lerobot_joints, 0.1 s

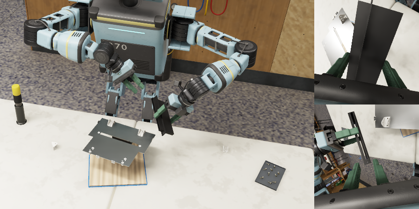R joints 121 20 -95 107 -79 41 85, 418 113 307, 0 70 -71, 0 -71 -70, 30. L joints 116 64 -102 106 -62 59 -124, 477 242 217, 3 -57 -82, -41 74 -54, 74. Torso joints 447. Base. Camera 1799 350 1291, -79 -9 -60, -16 98 7
{"right_j1.pos": 121.0, "right_j2.pos": 20.0, "right_j3.pos": -94.9, "right_j4.pos": 107.3, "right_j5.pos": -78.6, "right_j6.pos": 41.2, "right_j7.pos": 84.7, "right_grip.pos": 27, "left_j1.pos": 116.4, "left_j2.pos": 64.4, "left_j3.pos": -102.0, "left_j4.pos": 105.9, "left_j5.pos": -61.9, "left_j6.pos": 59.0, "left_j7.pos": -124.0, "left_grip.pos": 68, "t1.pos": 447.1, "forward.pos": 0.0, "left.pos": 0.0, "turn_left.pos": 0.0}

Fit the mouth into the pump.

{"right_j1.pos": 121.5, "right_j2.pos": 20.0, "right_j3.pos": -94.7, "right_j4.pos": 107.5, "right_j5.pos": -78.8, "right_j6.pos": 41.2, "right_j7.pos": 85.0, "right_grip.pos": 27, "left_j1.pos": 116.6, "left_j2.pos": 64.0, "left_j3.pos": -100.2, "left_j4.pos": 110.1, "left_j5.pos": -58.0, "left_j6.pos": 55.9, "left_j7.pos": -135.5, "left_grip.pos": 61, "t1.pos": 445.5, "forward.pos": 0.0, "left.pos": 0.0, "turn_left.pos": 0.0}
